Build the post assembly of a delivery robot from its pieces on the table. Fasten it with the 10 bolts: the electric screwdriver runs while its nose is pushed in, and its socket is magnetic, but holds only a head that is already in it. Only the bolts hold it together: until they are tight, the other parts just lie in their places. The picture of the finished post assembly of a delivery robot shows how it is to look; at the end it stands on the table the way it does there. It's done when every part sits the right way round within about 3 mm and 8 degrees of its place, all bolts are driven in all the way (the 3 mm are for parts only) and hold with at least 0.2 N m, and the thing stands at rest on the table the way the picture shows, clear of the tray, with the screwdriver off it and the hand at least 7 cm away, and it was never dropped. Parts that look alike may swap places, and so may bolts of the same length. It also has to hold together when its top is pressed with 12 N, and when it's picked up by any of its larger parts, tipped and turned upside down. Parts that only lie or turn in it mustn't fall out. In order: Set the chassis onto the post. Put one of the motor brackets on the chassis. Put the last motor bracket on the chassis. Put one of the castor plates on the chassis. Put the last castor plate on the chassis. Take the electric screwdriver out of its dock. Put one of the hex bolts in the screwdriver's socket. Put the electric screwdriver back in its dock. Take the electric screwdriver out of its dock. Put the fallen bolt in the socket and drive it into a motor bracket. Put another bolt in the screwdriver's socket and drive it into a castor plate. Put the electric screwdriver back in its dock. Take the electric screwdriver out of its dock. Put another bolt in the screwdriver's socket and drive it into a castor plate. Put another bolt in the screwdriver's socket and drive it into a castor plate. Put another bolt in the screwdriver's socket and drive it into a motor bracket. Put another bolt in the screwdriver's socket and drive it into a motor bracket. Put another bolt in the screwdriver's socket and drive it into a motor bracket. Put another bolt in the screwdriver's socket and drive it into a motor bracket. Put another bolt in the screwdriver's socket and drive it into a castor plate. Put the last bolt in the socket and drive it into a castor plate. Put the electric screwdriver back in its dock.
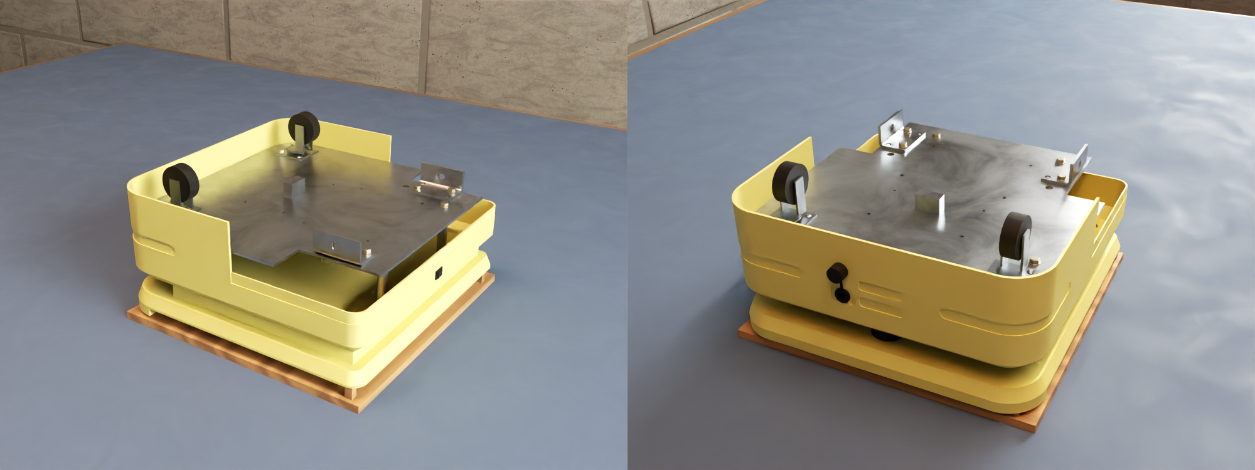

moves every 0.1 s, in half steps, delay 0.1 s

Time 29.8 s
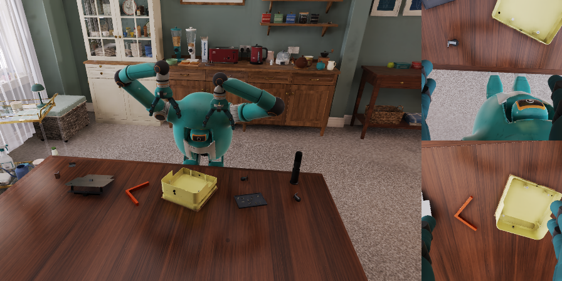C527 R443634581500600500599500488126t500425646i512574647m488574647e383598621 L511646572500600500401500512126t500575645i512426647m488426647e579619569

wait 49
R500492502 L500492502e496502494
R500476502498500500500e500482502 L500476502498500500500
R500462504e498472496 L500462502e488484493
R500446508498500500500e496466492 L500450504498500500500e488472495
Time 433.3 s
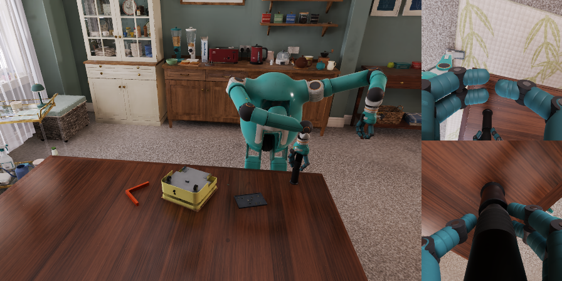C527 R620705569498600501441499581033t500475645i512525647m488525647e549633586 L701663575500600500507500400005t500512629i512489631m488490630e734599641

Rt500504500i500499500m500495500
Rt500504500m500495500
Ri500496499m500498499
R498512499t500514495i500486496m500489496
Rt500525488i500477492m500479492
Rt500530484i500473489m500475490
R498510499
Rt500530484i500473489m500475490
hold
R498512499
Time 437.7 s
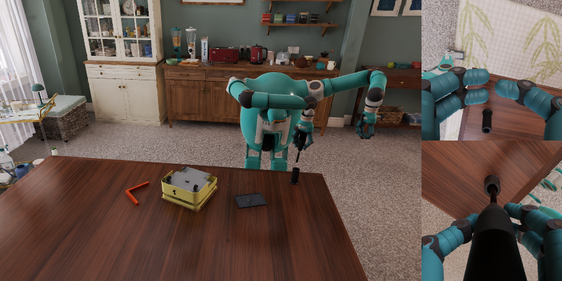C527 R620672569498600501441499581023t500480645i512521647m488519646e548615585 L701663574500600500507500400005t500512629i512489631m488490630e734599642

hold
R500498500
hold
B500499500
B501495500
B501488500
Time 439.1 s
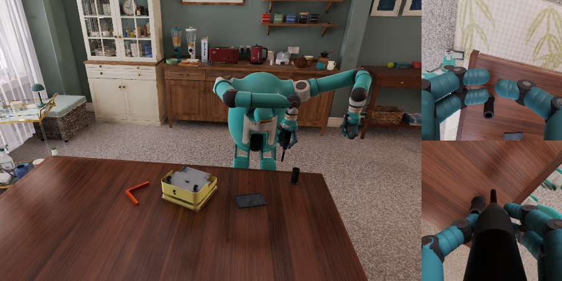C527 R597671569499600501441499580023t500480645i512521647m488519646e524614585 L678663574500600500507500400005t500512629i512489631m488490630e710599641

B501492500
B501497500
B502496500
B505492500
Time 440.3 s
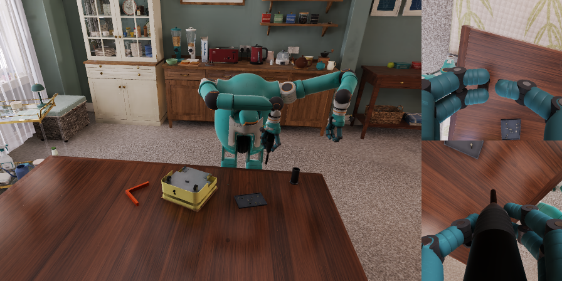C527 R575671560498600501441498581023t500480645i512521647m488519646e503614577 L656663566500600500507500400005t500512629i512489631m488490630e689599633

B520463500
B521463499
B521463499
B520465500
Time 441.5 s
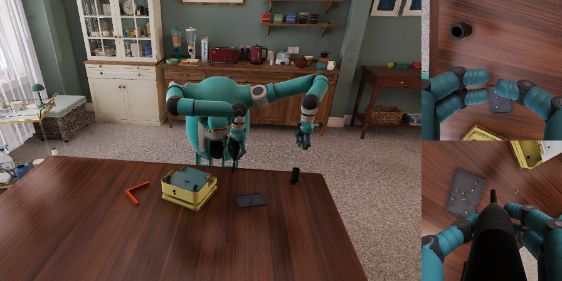C527 R530671541498600501441498581023t500480645i512521647m488519646e459614558 L612663546500600500507500400005t500512629i512489631m488490630e645599613

B503495500
hold
hold
hold
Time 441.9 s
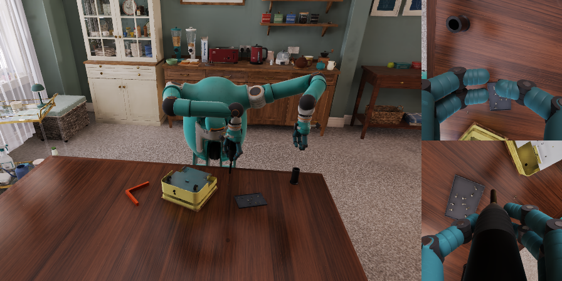C527 R528671540498600501441498581023t500480645i512521647m488519646e456614556 L609663545500600500507500400005t500512629i512489631m488490630e642599612

hold
hold
hold
hold
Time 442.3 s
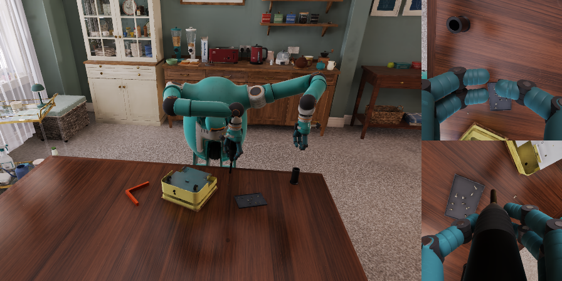C527 R528671540498600501441498581023t500480645i512521647m488519646e456614556 L609663545500600500507500400005t500512629i512489631m488490630e642599612

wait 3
E497499
E480498
E449495
E415492
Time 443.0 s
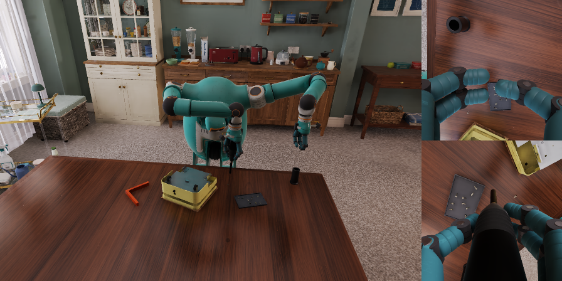C527 R528671540498600501441498581023t500480645i512521647m488519646e456614556 L609663545500600500507500400005t500512629i512489631m488490630e642599612

E390489
E380488
E387489
E412492
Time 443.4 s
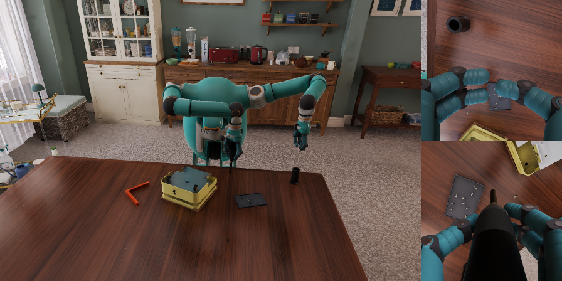C527 R528671540498600501441498581023t500480645i512521647m488519646e456614556 L609663545500600500507500400005t500512629i512489631m488490630e642599612

E447495
hold
hold
hold
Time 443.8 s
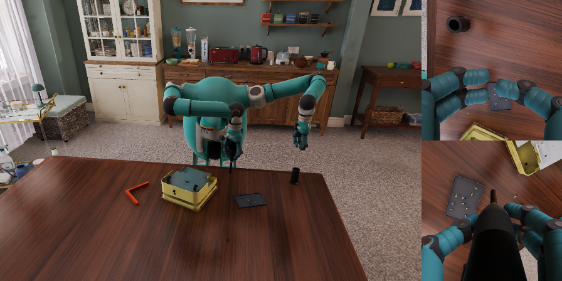C527 R528671540498600501441498581023t500480645i512521647m488519646e456614556 L609663545500600500507500400005t500512629i512489631m488490630e642599612

hold
hold
hold
hold
hold
hold
hold
Ri500474489
hold
hold
hold
hold
Rm500475489
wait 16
R496498502500498500500 L496502502500502500500t500505500i500495500m500494500
R485496505500492500500 L486508503500508500500t500513500i500486500m500486500
R465492510502484499500 L471518505500518500500t500520501i500479501m500479501
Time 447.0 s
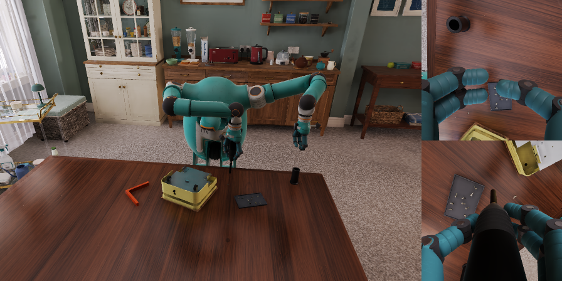C527 R527671540498600501440498580023t500480645i512521647m488519646e456614556 L609664545500600500506500400011t500515629i512487631m488487630e642599612

R438488519502474499500 L447532506500534500500t500517502
R418484529504464498500 L429544506500544500500
R411484532504458498500 L421548503500550500500m500495501
R412486534504458498500 L420546497500552500500t500501500
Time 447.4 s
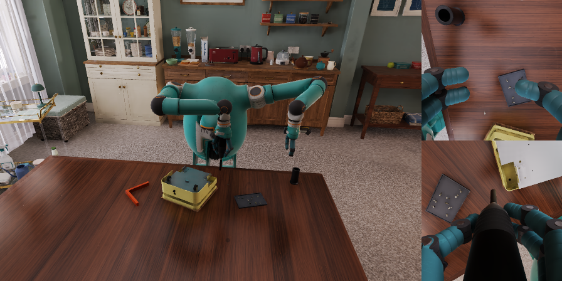C527 R513669545499600502423498564023t500480645i512521647m488519646e442614556 L596672546500600500478500402048t500534631i512469632m488469631e642603606

R411486532504458498500 L420546490500550500500i500499500
R409484529504458498500 L418548487500550500500
R409484529504458498500 L419546488500550500500
R410484530504458498500 L419546493498548501500e466548430
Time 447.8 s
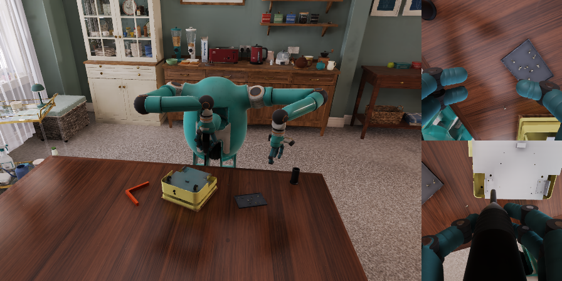C527 R493666552500600503407499537023t500480645i512521647m488519646e422614561 L578682544500600501442501418050t500534631i512468632m488467632e639614590

R412484530504458498500 L419546497498546501500
R417486527502462499500 L419544504500544500500
R434490521502470499500 L418546511500546500500
R460492513502482499500 L421544516500544500500
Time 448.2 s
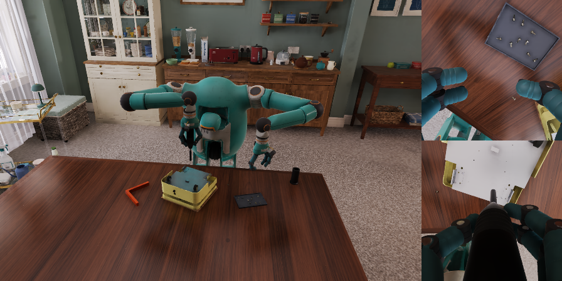C527 R473663559501600505400501505023t500480645i512521647m488519646e400614572 L558693545500600500415501447050t500534631i512467632m488467632e627628571

R483496506502492499500 L422544522500544500500
R496498502 L423544529501546502500
L423546538499546503500
L424546541498546501500e437540462
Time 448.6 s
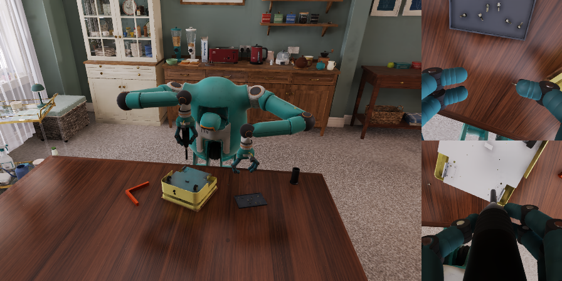C527 R471663560501600505400501502023t500480645i512521647m488519646e398614574 L540703551500600500402500480050t500534631i512467632m488467632e614639561

L430544543500546500500
L437538540500542500500
L456528533500532500500
L473518522501522502500
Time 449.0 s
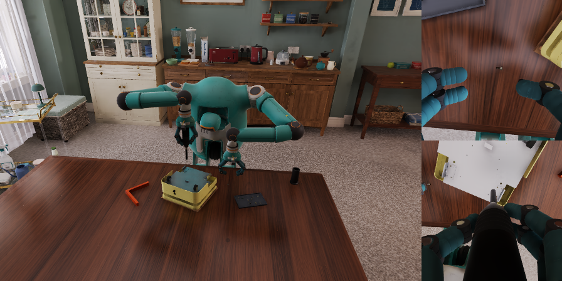C527 R471663560501600505400501502023t500480645i512521647m488519646e398614574 L528711559501600500400501508050t500534631i512467632m488467632e603645556

L489508510501510502500
Rt500530485m500475488
hold
hold
L500500500
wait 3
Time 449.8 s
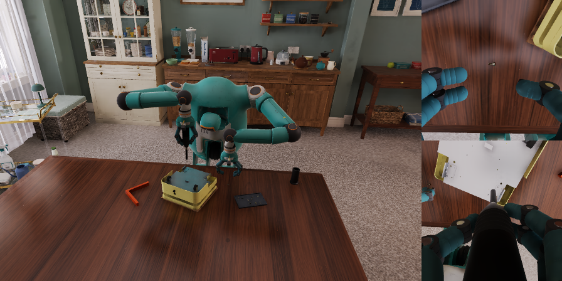C527 R471663560501600505400501502023t500480645i512521647m488519646e398614574 L525713561500600500401500515050t500534631i512467632m488467632e600648555

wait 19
L501502502500504500500t500494498i500506499m500506498
L499506503498512501500t500488498i500512499m500512498
L498512505498522501500m500511499
L500520509500538500500t500489500i500513500m500512500
L503524512500550500500t500490500i500512500m500512500
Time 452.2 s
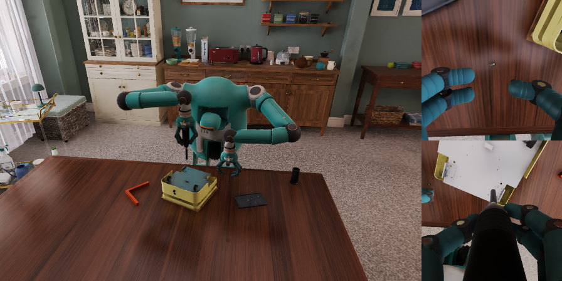C527 R471663560501600505400501502023t500480645i512521647m488519646e398614574 L525714561500600500403500524031t500525629i512477631m488476631e600648555

L506526513500552500500i500505500m500511500
L509524509500550500500t500494500i500506500m500506500
L507516505500538500500t500505499i500502499m500501499
L504510505500522500500t500502498i500506498m500503498
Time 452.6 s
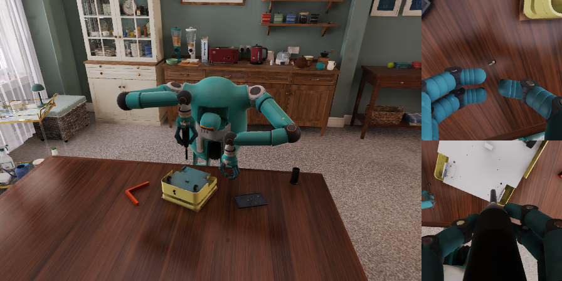C527 R471663560501600505400501502023t500480645i512521647m488519646e398614574 L526720564500600500419500559010t500515630i512486631m488488631e600649555

L501504502500510500500t500500499m500504499
hold
L500500500t500498500
Lt500498500
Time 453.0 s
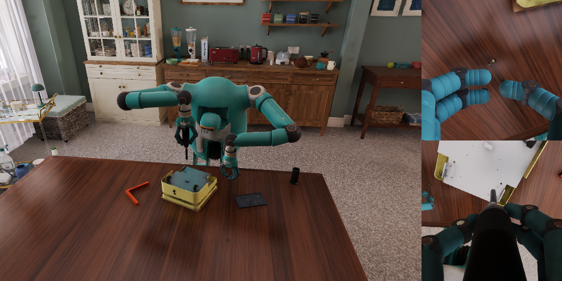C527 R471663560501600505400501502023t500480645i512521647m488519646e398614574 L527721564500600500426500567007t500516628i512492629m488492630e600648555

hold
hold
Lt500497501i500498501m500497501
hold
Li500498501
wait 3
L500502500
L500508500500496500500
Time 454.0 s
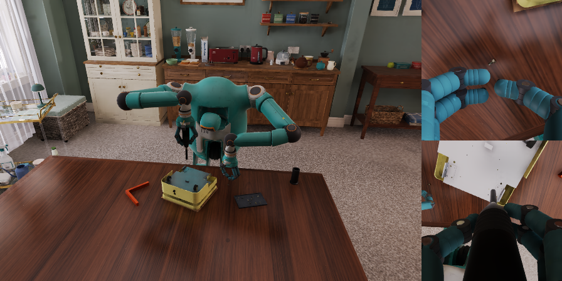C527 R471663560501600505400501502023t500480645i512521647m488519646e398614574 L527721564500600500426500567005t500511629i512490630m488490631e600648555

L500518500501492502500
L502530499501492502500
L501540497500492500500
L499534498
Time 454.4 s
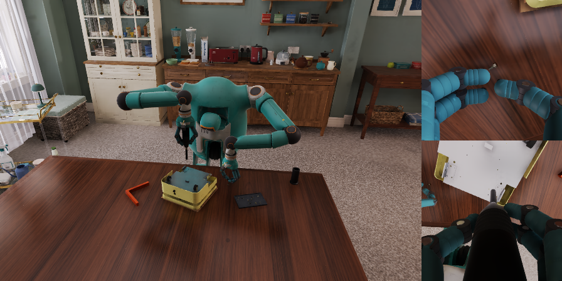C527 R471663560501600505400501502023t500480645i512521647m488519646e398614574 L527726564499600500422499563005t500511629i512490630m488490631e600651556

L498524501
L500514500
L502508499
L500504500
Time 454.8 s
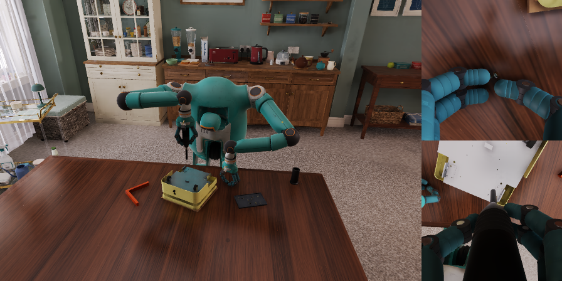C527 R471663560501600505400501502023t500480645i512521647m488519646e398614574 L527731564499600500421499562005t500511629i512490630m488490631e600655557

hold
L500500500
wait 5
L501500502
L501502502
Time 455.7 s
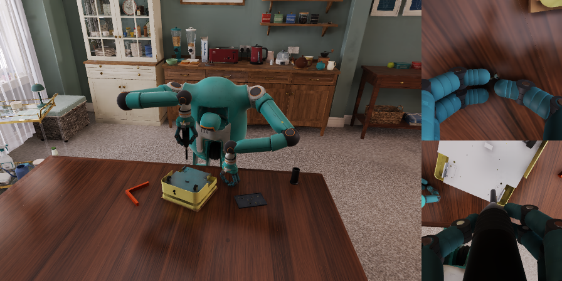C527 R471663560501600505400501502023t500480645i512521647m488519646e398614574 L527732564499600500421499562005t500511629i512490630m488490631e600655557

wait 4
Lt500499500m500501500
L500502500t500495500i500504500m500505500
hold
Lt500495500i500505500m500505500
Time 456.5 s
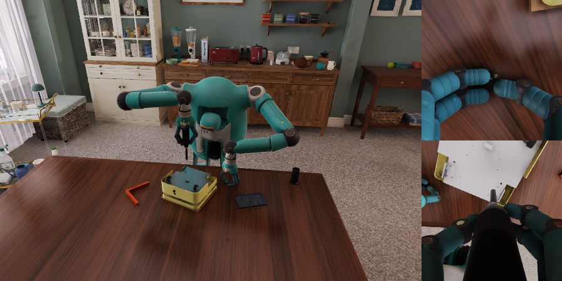C527 R471663560501600505400501502023t500480645i512521647m488519646e398614574 L527732564499600500421499562000t500509629i512492630m488492630e600655558

Lt500500499i500501500m500501500
Lt500498498i500502499m500502499
Lt500498499
hold
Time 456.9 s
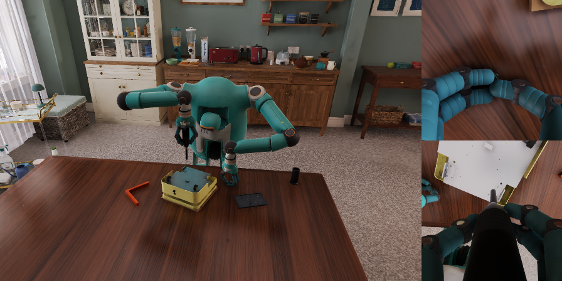C527 R471663560501600505400501502023t500480645i512521647m488519646e398614574 L527732564499600500421499562000t500507629i512494630m488495630e600655558

L500502500
hold
L500500500
hold
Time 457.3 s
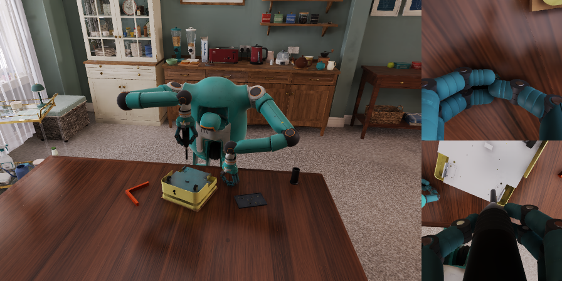C527 R471663560501600505400501502023t500480645i512521647m488519646e398614574 L527732564499600500421499562000t500505629i512495630m488495630e600655558

hold
hold
L500502500
hold
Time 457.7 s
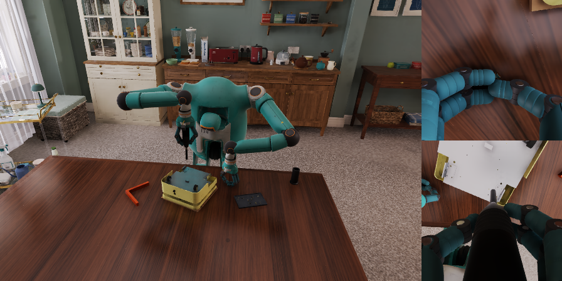C527 R471663560501600505400501502023t500480645i512521647m488519646e398614574 L527732564499600500421499562000t500505629i512495630m488495630e600655558

hold
L500500500
hold
hold
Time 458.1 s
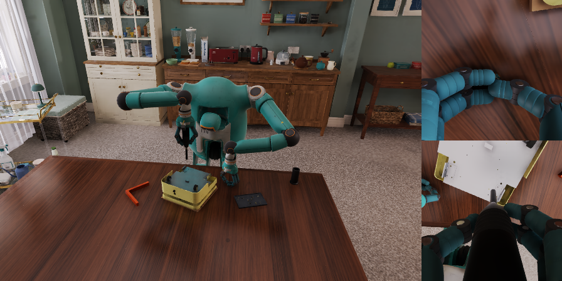C527 R471663560501600505400501502023t500480645i512521647m488519646e398614574 L527732564499600500421499562000t500505629i512495630m488495630e600655558

hold
Le506528517
Lt500498499i500502500m500502500
R500498500 L501498502
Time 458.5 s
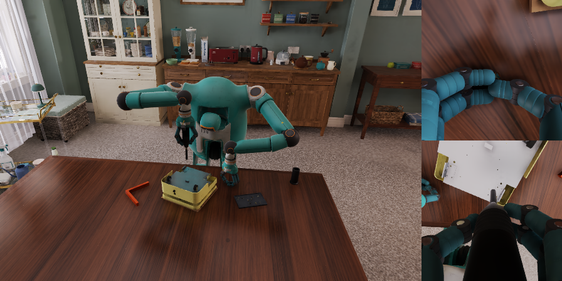C527 R471663559501600505400501502023t500480645i512521647m488519646e398614574 L527732564499600500421499562000t500505629i512495630m488495630e600658559

L500492500
L500484500m500502499
L500478500
L500472500
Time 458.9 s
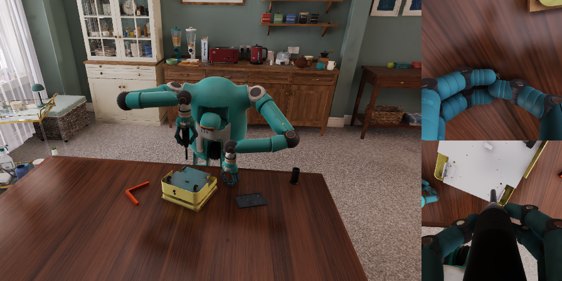C527 R471663559501600505400501502023t500480645i512521647m488519646e398614574 L527730564499600500421499562000t500505629i512496630m488496630e601658559

L500472500
L500480500
L500488500
hold
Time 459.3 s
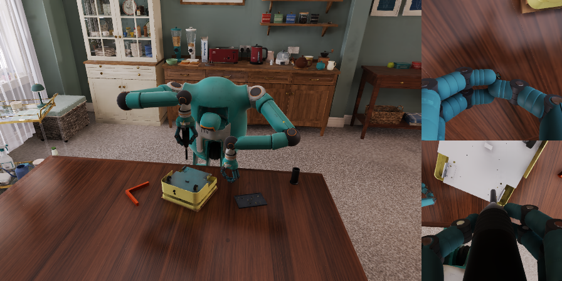C527 R471663559501600505400501502023t500480645i512521647m488519646e398614574 L527725564499600500421499562000t500505629i512496630m488496630e601655558

hold
hold
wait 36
R503498501 L500494500
R509496500 L500484500
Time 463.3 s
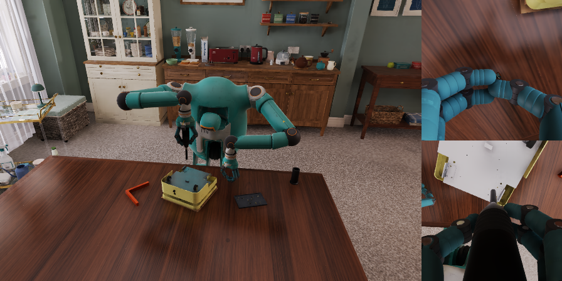C527 R471663559501600505400501502023t500480645i512521647m488519646e398614574 L527724564499600500421499562000t500505629i512496630m488496630e601655558

R521496501 L496468500502500504500
R534498501 L487450504504498513500
R545500500 L475446508507496528500
R556500501 L458458509512492543500
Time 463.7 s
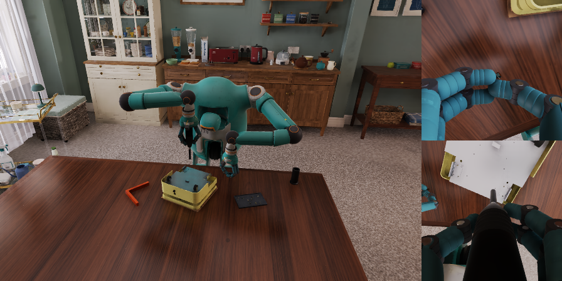C527 R476663560501600506400501502023t500480645i512521647m488519646e402614571 L525716565492600502421492561000t500505629i512496630m488496630e603652558

R562500503 L449474509514490556500
R560500504 L453482505509490560500
R560498504 L464488500506488562500i500502499
R560500504 L476496496504488563500t500497499m500502499
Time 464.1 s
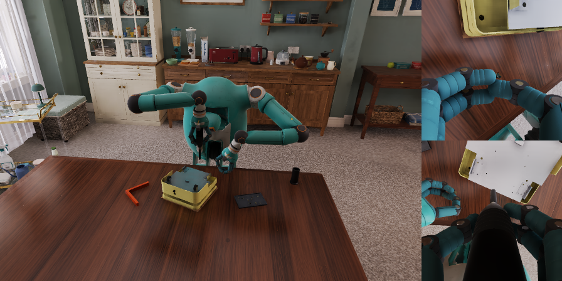C527 R489663560501600506400501502023t500480645i512521647m488518646e413614564 L514710566453588508428456554000t500505629i512496630m488496630e614654566

R557500503 L492502493499486563500t500497498m500503498
R557502503 L506504490494484561500t500496498i500503498e564512585
R552500501 L516504492493486554500
R538500501 L523504493493488541500m500503498
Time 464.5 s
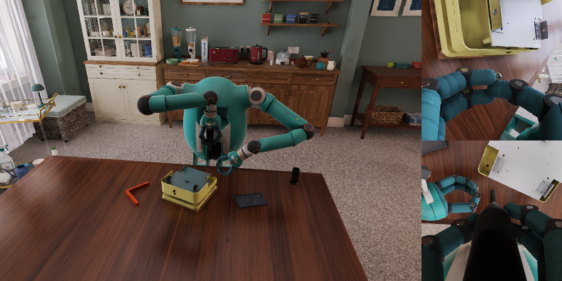C527 R504664561501600506400501502022t500480645i512521647m488518646e429614558 L512709564416554499452426548000t500504629i512496630m488496630e630658586

R529500499 L525506492493488530500t500496497m500504498
R525500501 L522506494493490526500i500504498
R528500502 L523506498492490529500e506578613
R531498500 L534504501491490531500t500495497m500504498
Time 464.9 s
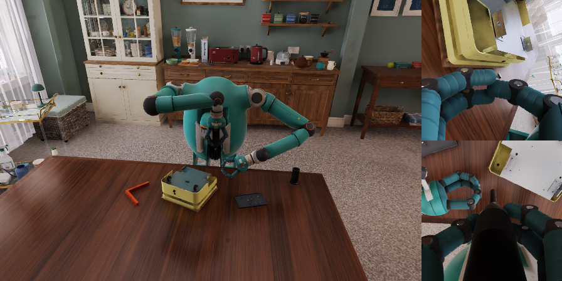C527 R509664561501600506400501502022t500480645i512521647m488518646e433614557 L517709562408537491463421548000t500504628i512496630m488497630e634661596

R535496503 L546504504489488532500
R535498503 L549506505489488532500i500504498
R541498502 L538498501489488532500
R553498503 L523488498488488530500
